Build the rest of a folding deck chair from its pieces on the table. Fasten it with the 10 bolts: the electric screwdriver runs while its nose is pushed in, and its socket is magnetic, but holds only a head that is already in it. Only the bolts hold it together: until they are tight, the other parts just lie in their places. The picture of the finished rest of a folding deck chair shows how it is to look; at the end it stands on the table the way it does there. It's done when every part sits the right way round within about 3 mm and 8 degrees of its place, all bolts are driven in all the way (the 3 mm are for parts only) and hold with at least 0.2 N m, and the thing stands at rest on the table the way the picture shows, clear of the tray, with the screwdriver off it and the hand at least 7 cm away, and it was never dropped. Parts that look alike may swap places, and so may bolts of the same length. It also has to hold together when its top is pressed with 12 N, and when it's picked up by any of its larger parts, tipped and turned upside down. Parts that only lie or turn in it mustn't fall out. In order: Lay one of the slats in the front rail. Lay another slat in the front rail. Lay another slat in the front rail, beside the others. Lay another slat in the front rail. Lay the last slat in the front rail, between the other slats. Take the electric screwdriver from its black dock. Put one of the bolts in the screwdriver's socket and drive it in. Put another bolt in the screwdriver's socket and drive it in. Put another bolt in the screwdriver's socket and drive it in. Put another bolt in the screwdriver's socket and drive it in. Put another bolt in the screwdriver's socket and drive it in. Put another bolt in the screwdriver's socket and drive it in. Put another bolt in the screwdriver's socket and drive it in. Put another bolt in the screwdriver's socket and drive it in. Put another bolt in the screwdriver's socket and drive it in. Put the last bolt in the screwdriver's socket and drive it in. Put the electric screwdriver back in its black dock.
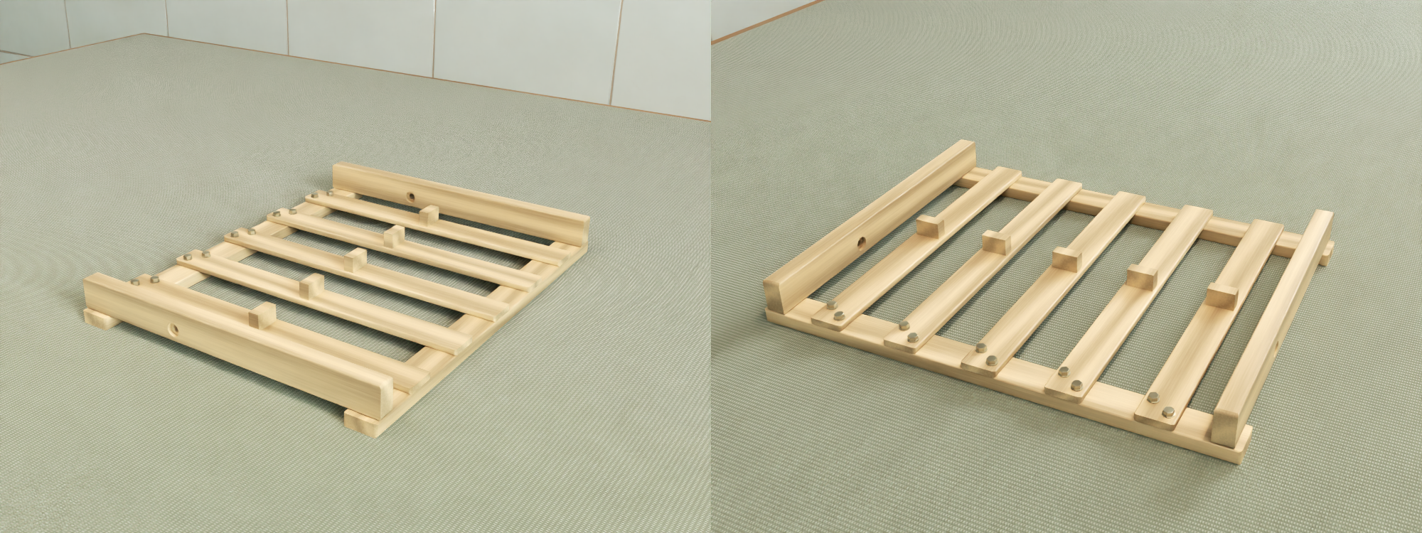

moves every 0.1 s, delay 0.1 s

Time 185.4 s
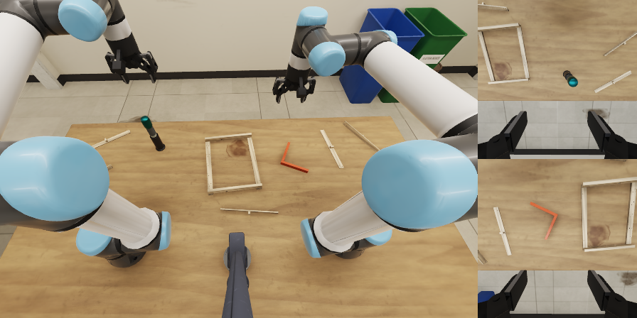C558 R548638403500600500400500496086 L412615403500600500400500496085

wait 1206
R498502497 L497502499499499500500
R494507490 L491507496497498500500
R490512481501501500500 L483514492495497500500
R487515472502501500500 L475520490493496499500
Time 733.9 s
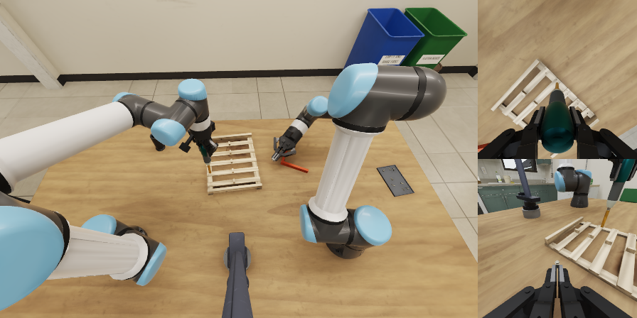C558 R540697376438539432426501567002 L466667365499600497421501561037

L503502514491501501500
L504503516490501502500
L504503517490500502500
L504504517489500502500
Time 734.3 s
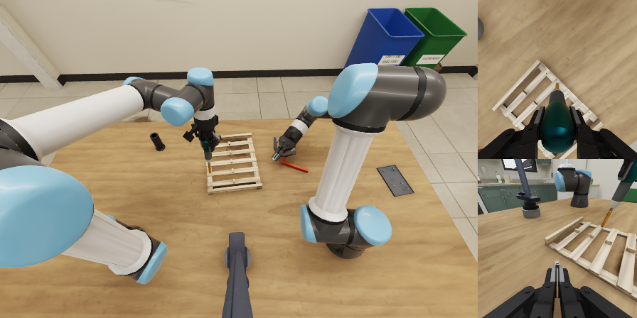C558 R540697376438539432426501567002 L467667371495598481421508561037

L504504516491500501500
L504504516491499502500
L503503514492499502500
L502500509495500501500
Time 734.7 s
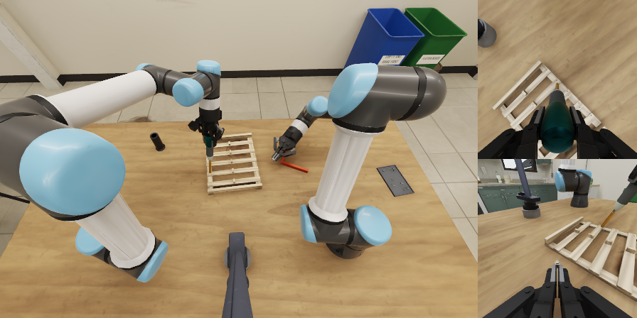C558 R540697376438539432426501567002 L469669377492594466420514559037

L501493504498500500500
L501484501
L504478500500499499500
L511477499501497499500
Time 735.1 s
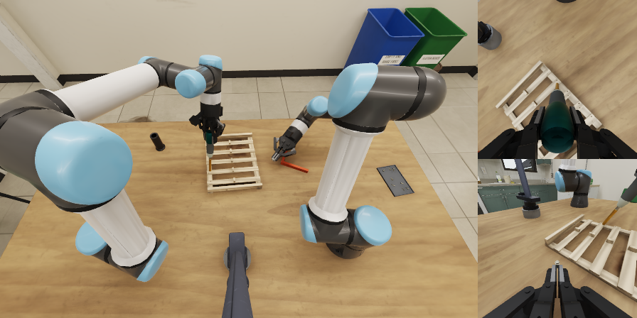C558 R540697376438539432426501567002 L469665379491593464420516558037

L520480500502495500500
L530484501505493499500
L537487500506492499500
L543485498507491499500
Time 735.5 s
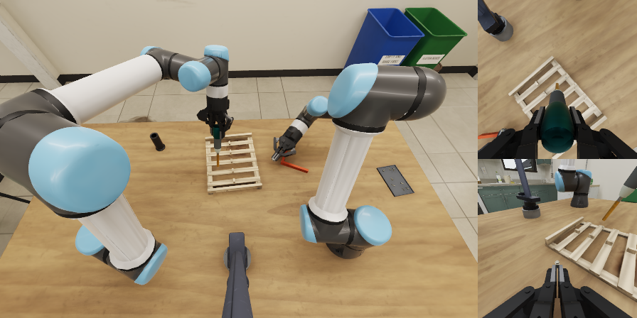C558 R540697376438539432426501567002 L479657379495595468416513552037

L546484496508490499500
L546484496508489499500
L548486496508489499500
L551489496508490499500
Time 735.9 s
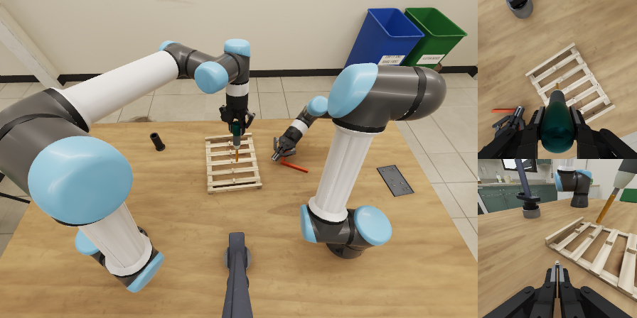C558 R540697376438539432426501567002 L502650378500598481408508538037

L552490495508490500500
L549492497508490501500
L546491498508490500500
L541492498506491500500
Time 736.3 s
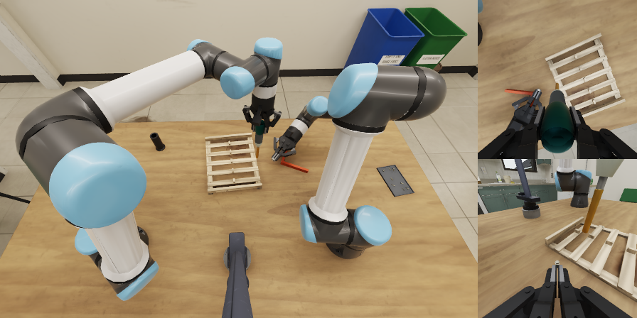C558 R540697376438539432426501567002 L521647376500600491404503527037

L534494498505493500500
L527499499504494501500
L519504499503496500500
L508510499
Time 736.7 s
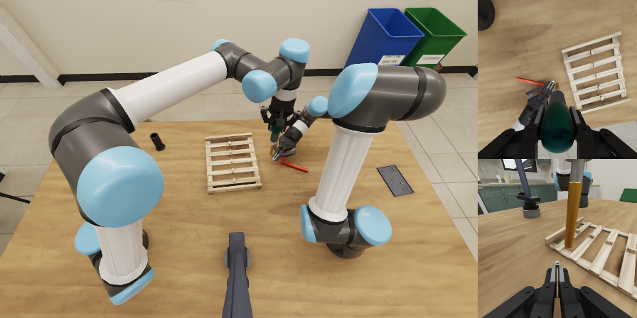C558 R540697376438539432426501567002 L535646376499600498401500516037

L502510499
L499504499500500500500
hold
L500499500
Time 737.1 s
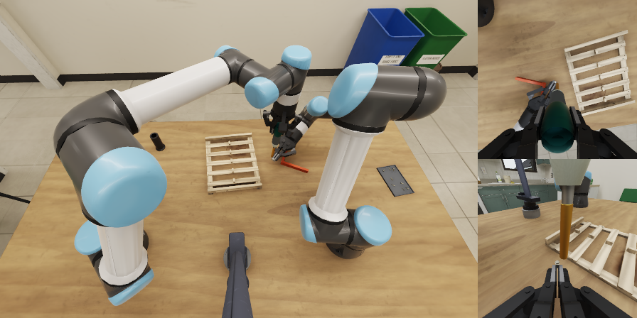C558 R540697376438539432426501567002 L536649375500600499401500516037

hold
hold
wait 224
L501499499500501500500
L503501497500503500500
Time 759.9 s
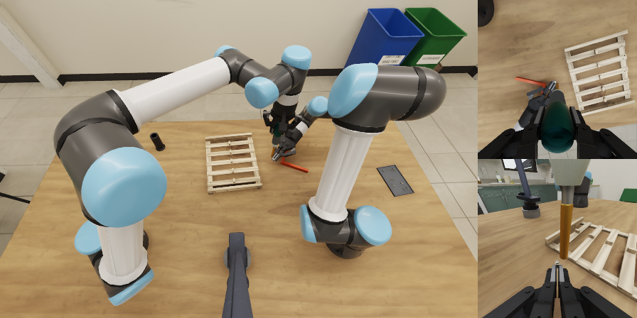C558 R540697376438539432426501567002 L536649375500600499401500516037

L504502496500505500500
L503502497500504500500
L501501499500502500500
L501502499
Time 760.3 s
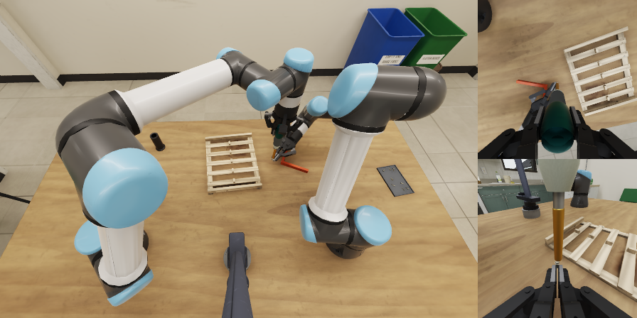C558 R540697376438539432426501567002 L537650374500600499402500521037

L501502500
L500501500
hold
hold
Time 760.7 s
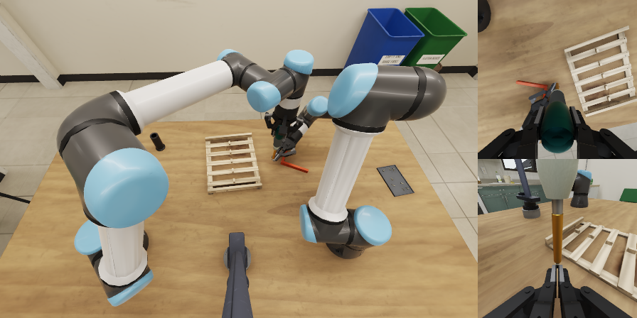C558 R540697376438539432426501567002 L537651374500600499402500522037

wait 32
L500500500
L501501500
L501501500
L500501500
hold
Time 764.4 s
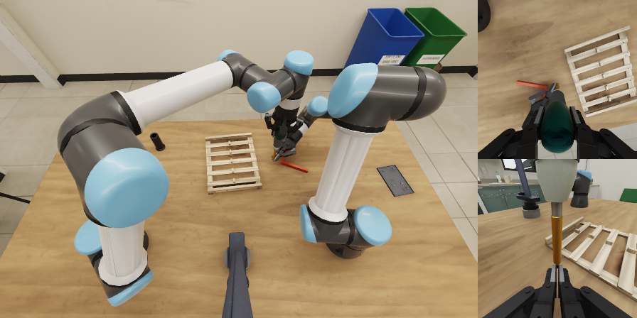C558 R540697376438539432426501567002 L538652374500600499402500522037

L500501500
hold
L500500500
hold
L500500500
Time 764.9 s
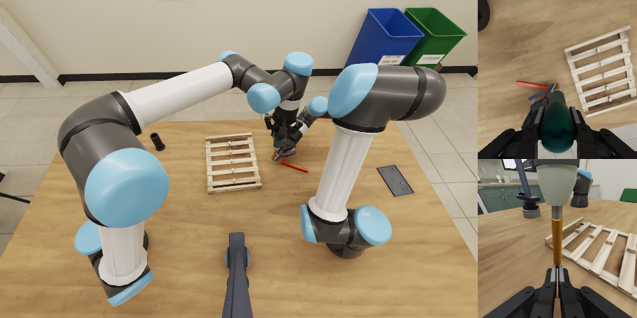C558 R540697376438539432426501567002 L537652374500600499402500522037

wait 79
R500500500500500500514
R500500500500500500505
hold
hold
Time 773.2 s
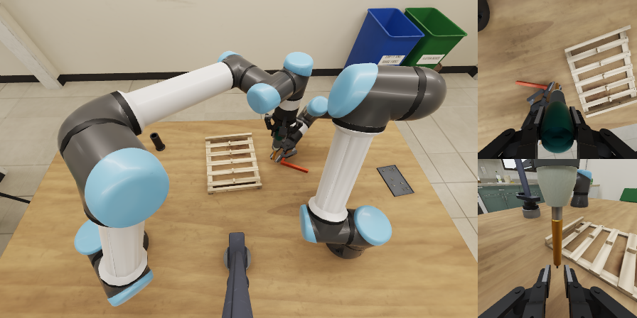C558 R540697376438539432426501567014 L537653374500600499402500522037

R502499502 L500495500
R507496506 L499488500
R512494509 L495485499500501500500
R515494509501499499500 L487488497500503500500
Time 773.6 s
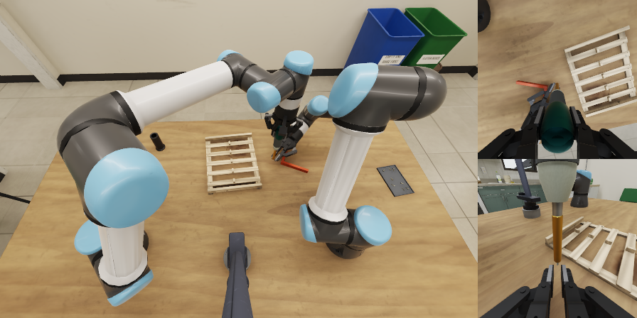C558 R541697377438539432426501567011 L537651374500600499402500522037

R518496506502498498503 L475495496500504500500
R522497500504496496503 L463500494500506500500
R528499495507494494494 L456502493500507500500
R536500493509492492500 L452501493500508500500
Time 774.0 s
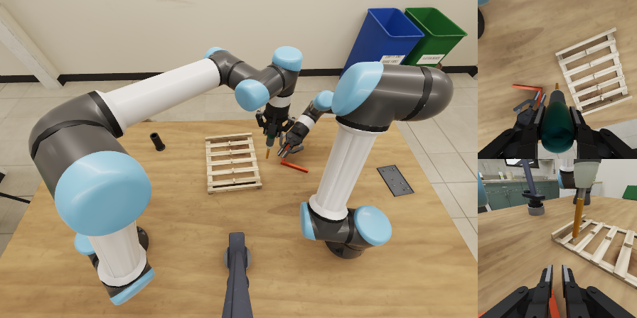C558 R549695379441543432424501565014 L527648372500600499404500528037

R543500491511490491500 L452502492500509501500
R547499491512489491500 L453502491500509501500
R550499491513489491500 L452502491500508501500
R552501492513489491500 L451502491500508501500
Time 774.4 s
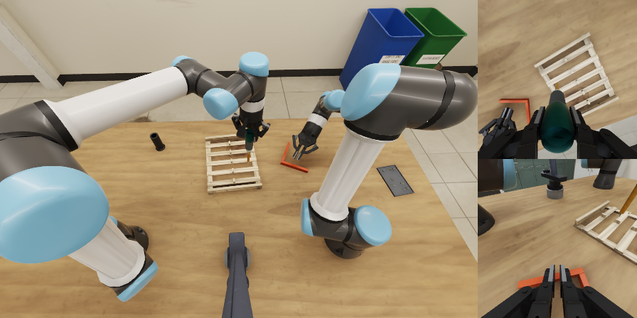C558 R570695375458562434416500554008 L504650368501600499409501542037

R553501493514489492500 L449503491500509501500
R551501493514489492500 L448504491499509501500
R551500492514488492500 L449504490499508501500
R549500491514488493500 L455503492500507502500
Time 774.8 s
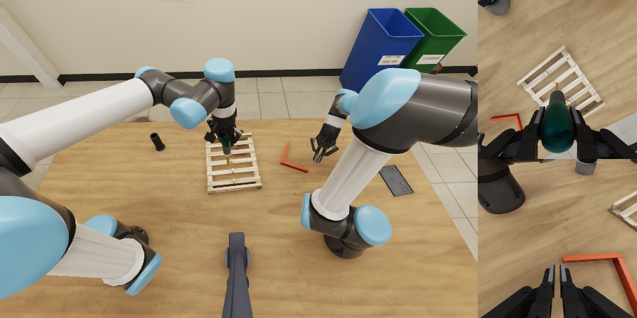C558 R592695372474578443409500540008 L481652364501600499415501553037

R550499491515488493500 L462504494500507502500
R550498492515489494500 L471507496500505501500
R551498492515489495500 L480510498500503501500
R550498490515489495500 L490511499500502501500
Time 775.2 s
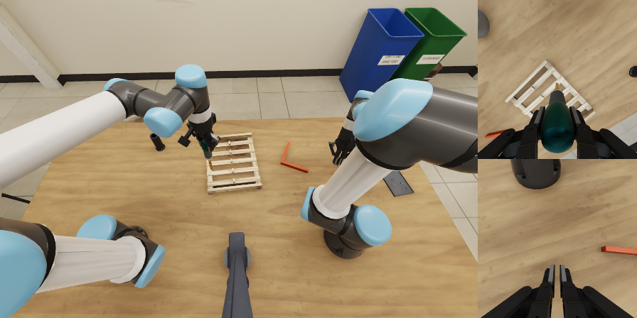C558 R614695369488590459403499525008 L466655361500600499420501560037

R551499489516489495500 L497510500
R551500490516489496500
R550500492515489497500
R549500493515489497500
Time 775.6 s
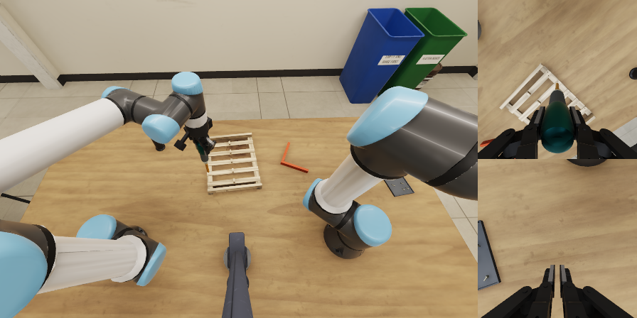C558 R633694365496597477401499512008 L464659361499600499421500561037

R549500493516489498500 L500499500
R551500492516489499500
R550500491515490499500
R546500492514490500500
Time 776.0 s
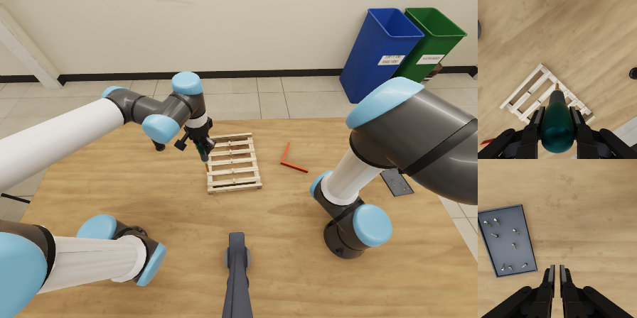C558 R655694362499600500400499496008 L464658361499600499421500561037

R541503494513491500500
R532511496510494500500
R521517498507496500500
R510517500
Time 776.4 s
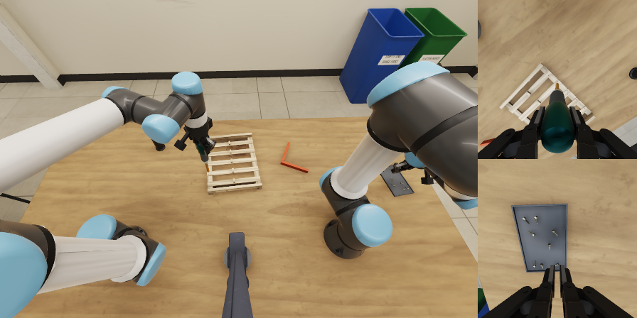C558 R673698359496598519402499483008 L464658361499600499421500561037

R503512500
R500506500
hold
hold
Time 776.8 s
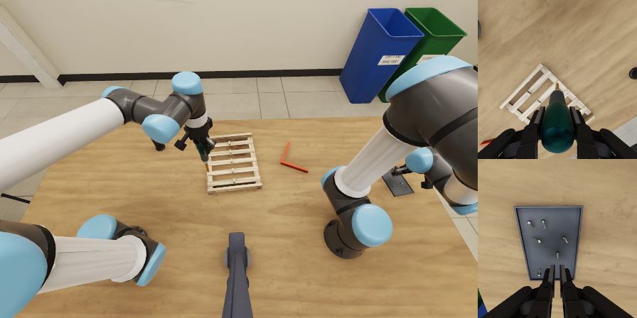C558 R675702359496598520402500482008 L464658361499600499421500561037

hold
hold
hold
hold
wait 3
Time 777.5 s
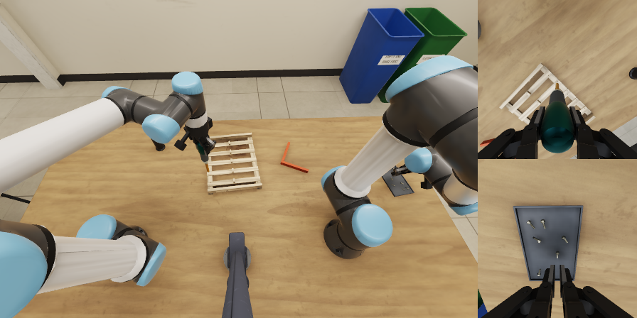C558 R675702359496598520402500482008 L464658361499600499421500561037

hold
hold
hold
hold
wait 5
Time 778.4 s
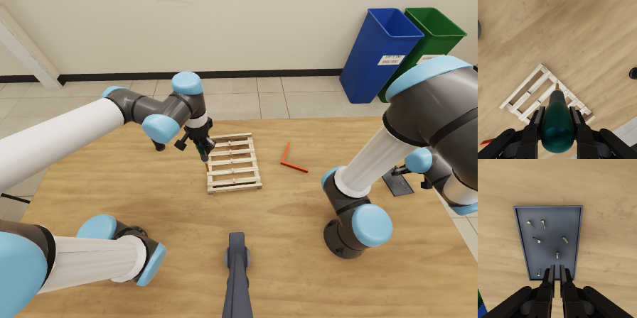C558 R675702359496598520402500482008 L464658361499600499421500561037

hold
hold
hold
hold
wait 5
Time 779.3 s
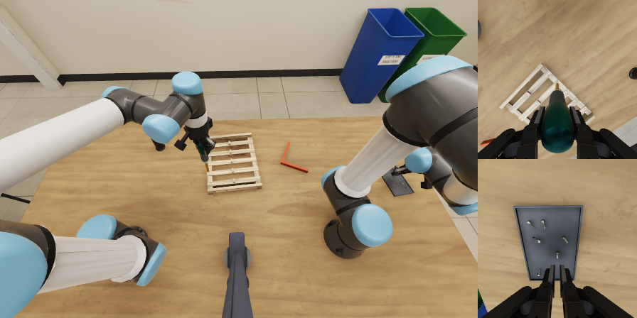C558 R675702359496598520402500482008 L464658361499600499421500561037

hold
hold
hold
hold
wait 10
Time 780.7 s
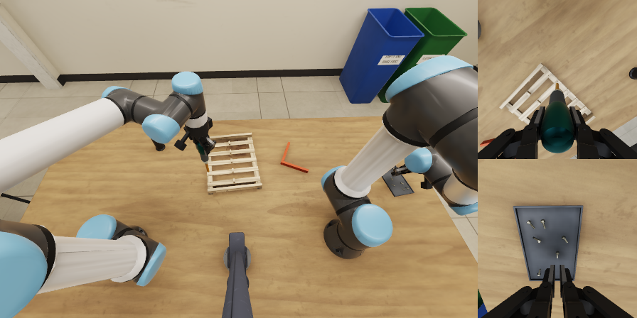C558 R675702359496598520402500482008 L464658361499600499421500561037

hold
hold
hold
hold
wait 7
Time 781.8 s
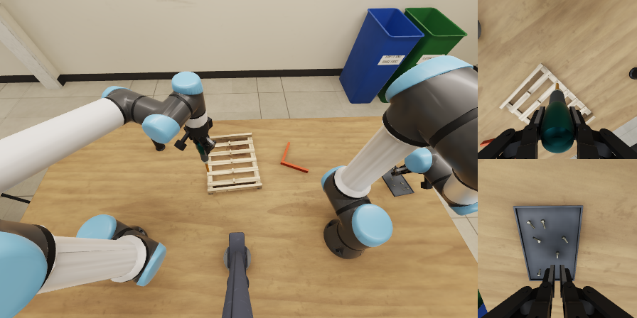C558 R675702359496598520402500482008 L464658361499600499421500561037

hold
hold
hold
hold
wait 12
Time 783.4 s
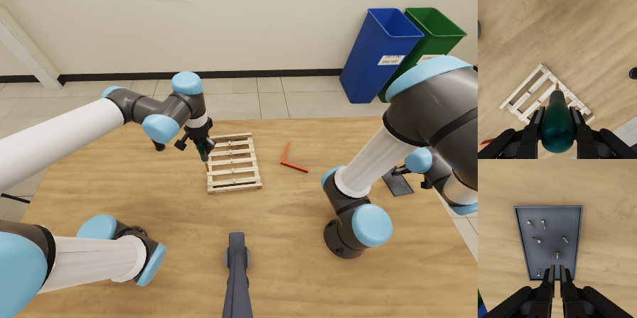C558 R675702359496598520402500482008 L464658361499600499421500561037

hold
hold
hold
hold
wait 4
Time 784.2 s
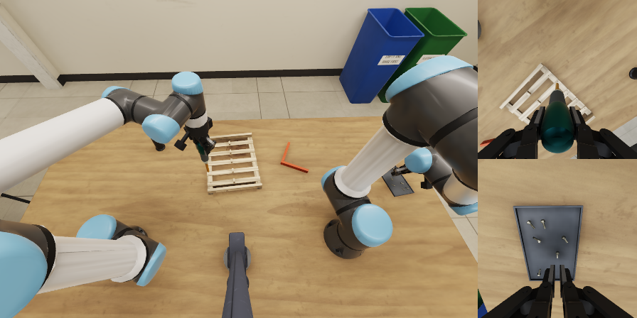C558 R675702359496598520402500482008 L464658361499600499421500561037

hold
hold
hold
hold
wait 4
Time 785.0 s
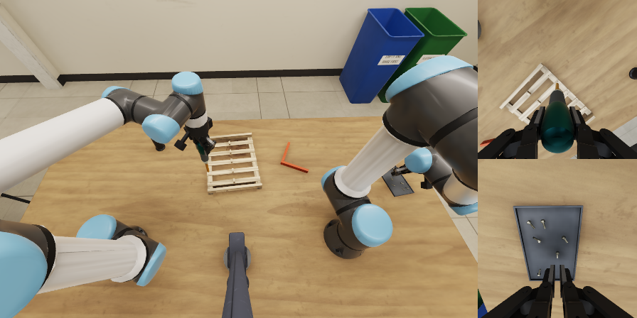C558 R675702359496598520402500482008 L464658361499600499421500561037

hold
hold
hold
hold
hold
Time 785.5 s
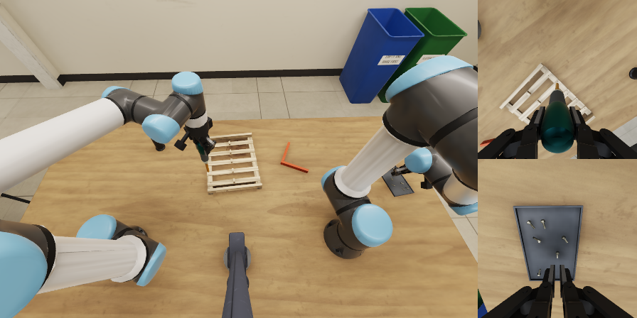C558 R675702359496598520402500482008 L464658361499600499421500561037

hold
hold
hold
hold
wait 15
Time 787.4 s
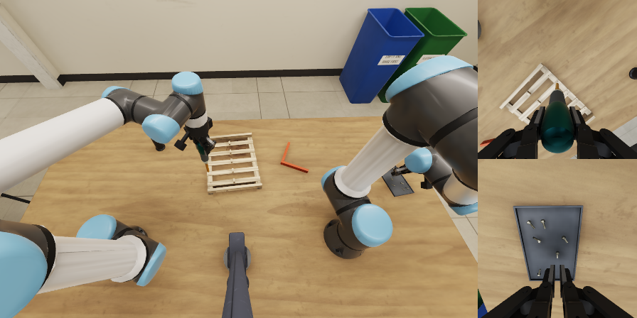C558 R675702359496598520402500482008 L464658361499600499421500561037

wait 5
R500502500 L499501500
R500504500500501500500 L499503500
R499505500 L499504501
R500504500500501500500 L499504500
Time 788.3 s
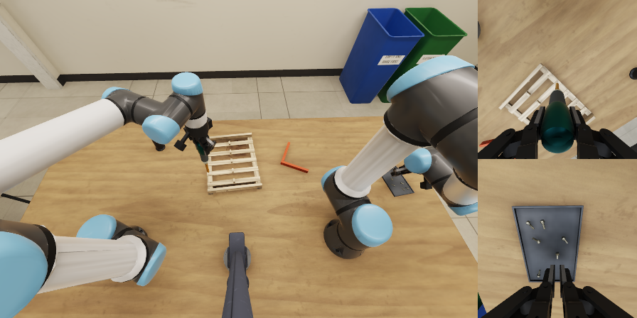C558 R675703359496598520402500482008 L464659361499600499421500561037

R500505500 L499503500
R500506500500501500500 L499502500
R499506500 L499502500
R499504500500501500500 L499502499
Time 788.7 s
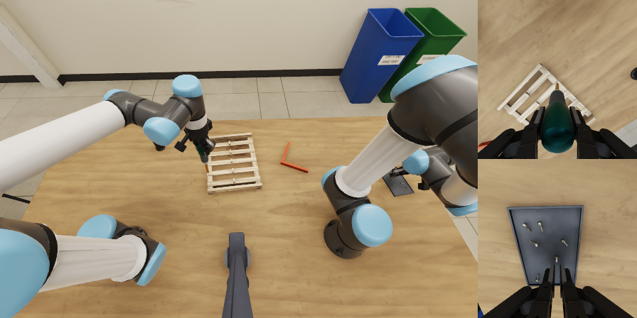C558 R674705359497598520401500484008 L464661361499600499421500561037

R500504500 L500502500
R501504500 L500502500
R501503499
R500502499
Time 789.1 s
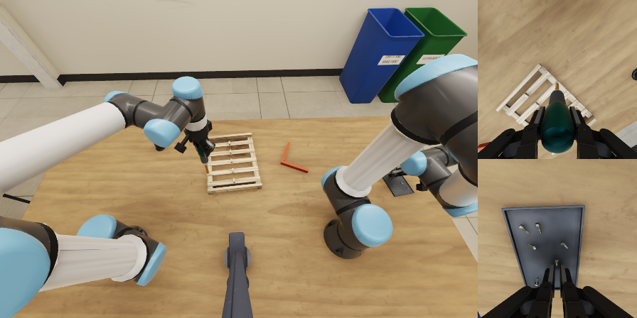C558 R674707359497598520401500485008 L463663361499600499421500561037

R500502500
hold
R500501501
hold
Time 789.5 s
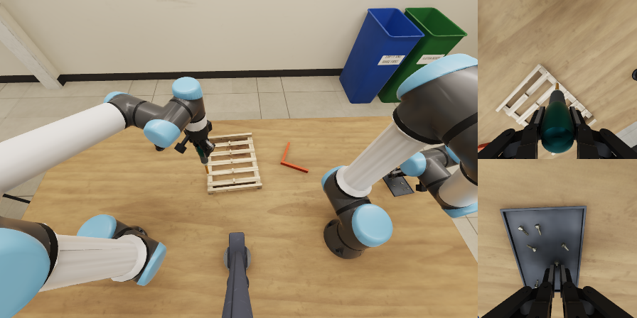C558 R675708359497598520401500485008 L463663361499600499421500561037

R500502500
hold
R500500500
hold
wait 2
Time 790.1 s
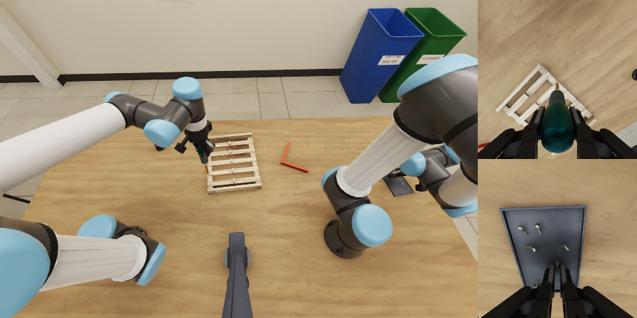C558 R675708359497598520401500485008 L463663361499600499421500561037

hold
hold
hold
hold
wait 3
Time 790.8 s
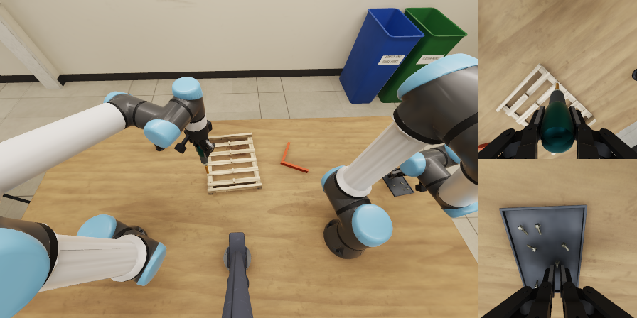C558 R675708359497598520401500485008 L463663361499600499421500561037

hold
hold
hold
hold
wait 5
